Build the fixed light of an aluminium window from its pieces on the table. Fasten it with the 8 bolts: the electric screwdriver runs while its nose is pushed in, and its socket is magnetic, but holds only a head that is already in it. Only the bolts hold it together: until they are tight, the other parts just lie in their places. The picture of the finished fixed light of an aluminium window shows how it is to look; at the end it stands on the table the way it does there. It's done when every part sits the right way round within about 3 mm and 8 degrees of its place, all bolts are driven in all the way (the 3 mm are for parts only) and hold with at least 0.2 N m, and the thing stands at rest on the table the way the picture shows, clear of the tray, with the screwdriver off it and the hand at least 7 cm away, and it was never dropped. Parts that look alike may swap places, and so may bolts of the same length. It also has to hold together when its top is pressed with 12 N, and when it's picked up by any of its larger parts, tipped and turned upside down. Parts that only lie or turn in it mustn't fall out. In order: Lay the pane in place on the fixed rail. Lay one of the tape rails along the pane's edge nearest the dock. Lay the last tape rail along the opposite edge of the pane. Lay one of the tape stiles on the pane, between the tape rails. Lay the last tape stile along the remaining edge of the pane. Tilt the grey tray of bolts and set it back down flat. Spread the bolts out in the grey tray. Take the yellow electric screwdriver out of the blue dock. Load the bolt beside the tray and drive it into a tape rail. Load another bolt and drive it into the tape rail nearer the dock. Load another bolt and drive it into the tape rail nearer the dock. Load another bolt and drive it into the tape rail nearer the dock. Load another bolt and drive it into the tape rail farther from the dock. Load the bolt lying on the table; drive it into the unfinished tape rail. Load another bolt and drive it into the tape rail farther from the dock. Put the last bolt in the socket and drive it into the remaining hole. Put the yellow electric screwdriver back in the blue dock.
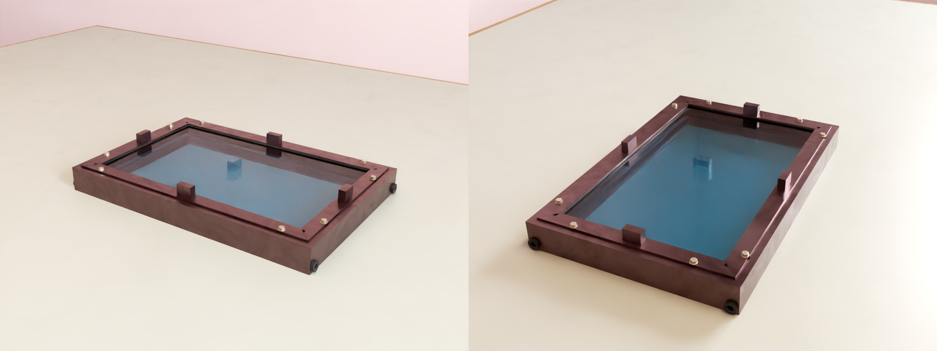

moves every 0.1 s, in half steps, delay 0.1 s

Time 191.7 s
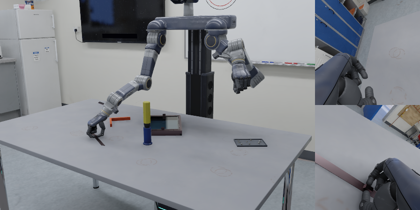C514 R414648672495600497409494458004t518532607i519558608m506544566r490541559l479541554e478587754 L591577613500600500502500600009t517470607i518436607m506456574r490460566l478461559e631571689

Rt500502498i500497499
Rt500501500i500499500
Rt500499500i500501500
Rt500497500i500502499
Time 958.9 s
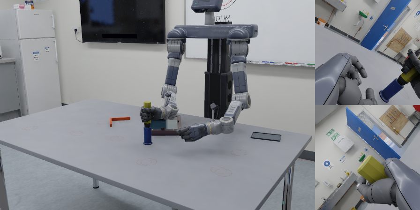C514 R486604630490495401402484511000t536552613i520534588m505537581r490530572l478531568e518603753 L525625628417525550553508584013t518473607i517433608m506456574r490460566l479461560e617605692

R498502501t487460502i500549511m499550522r498564533l491568530
Rt491477496i499523497m499524503l495556510
Rt493490497i499511497m500512499r501515498l498534494
Rm500509499r500510498l502512495
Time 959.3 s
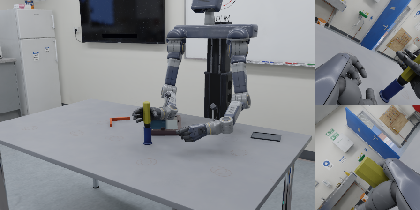C514 R485604630490495401402484511092t518492624i521599626m504598626r487599623l470596606e518603753 L525625628417525550553508584013t518473607i517433608m506456574r490460566l479461560e617605692

Rl501506497
hold
hold
R502498512
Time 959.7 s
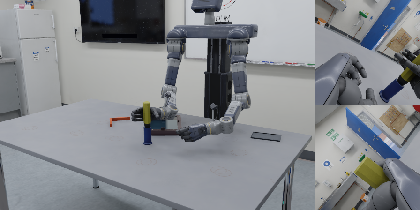C514 R485604630490495401402484511096t515488623i521606624m504606625r487607622l471604602e518603753 L525625628417525550553508584013t518473607i517433608m506456574r490460566l479461560e617605692

R502498524
R503496534
R504496539
R508496553
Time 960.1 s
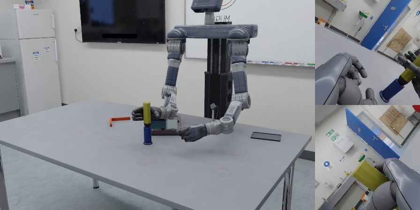C514 R486604634490495401402484511096t515488623i521606624m504606625r487607621l471604602e519605757 L525625628417525550553508584013t518473607i517433608m506456574r490460566l479461560e617605692

R511492572
R512488589
R511484598
R502484600498502501500
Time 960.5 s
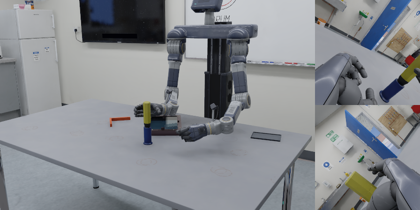C514 R488603649490495401402484511096t515488623i521606624m504606625r487607621l471604602e524610772 L525625628417525550553508584013t518473607i517433608m506456574r490460566l479461560e617605692

R488484598498504501500
R465484584499510498500
R443482566499516498500
R428480555498520501500
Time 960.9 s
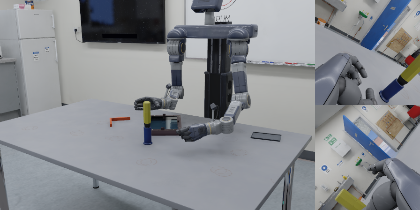C514 R485600669486495401402484515096t515488623i521606624m504606625r487607621l471604602e534611790 L525625628417525550553508584013t518473607i517433608m506456574r490460566l479461560e617605692

R422478550498522501500
R419476549500522500500
R419474549500522500500
R419474549498522501500
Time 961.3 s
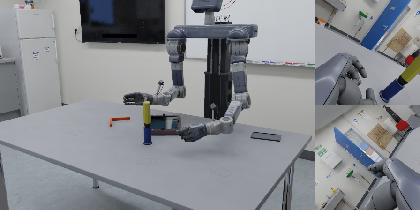C514 R468595680471495404406484529096t515488623i521606624m504606625r487607621l471604602e536611792 L525625628417525550553508584013t518473607i517433608m506456574r490460566l479461560e617605692

R419474547500522500500
R422474547500522500500
R423476548500522500500
R428478547500522500500
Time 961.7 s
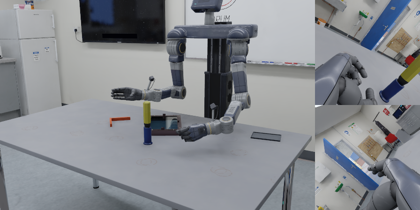C514 R449589691456494410412484544096t515488623i521606624m504606625r487607621l471604602e535611789 L525625628417525550553508584013t518473607i517433608m506456574r490460566l479461560e617605692

R431480542500520500500
R447484534500514500500
R464488525500510500500
R482494515
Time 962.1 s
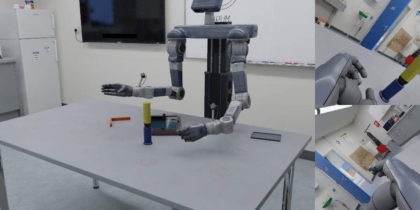C514 R433585700444495418419484556096t515488623i521606624m504606625r487607621l471604602e531611784 L525625628417525550553508584013t518473607i517433608m506456574r490460566l479461560e617605692

hold
hold
hold
hold
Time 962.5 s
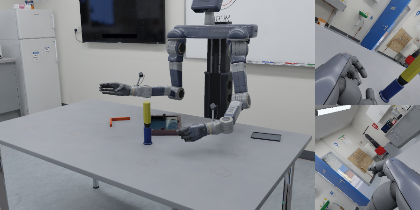C514 R432585702442495419420484558096t515488623i521606624m504606625r487607621l471604602e531611784 L525625628417525550553508584013t518473607i517433608m506456574r490460566l479461560e617605692

R501498502
hold
hold
hold
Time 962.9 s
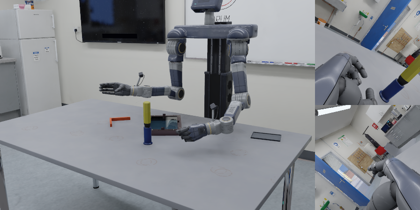C514 R432585701442495419420484558096t515488623i521606624m504606625r487607621l471604602e531611784 L525625628417525550553508584013t518473607i517433608m506456574r490460566l479461560e617605692

hold
hold
hold
hold
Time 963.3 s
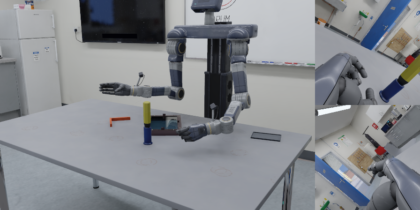C514 R432585701442495419420484558096t515488623i521606624m504606625r487607621l471604602e531611784 L525625628417525550553508584013t518473607i517433608m506456574r490460566l479461560e617605692

done
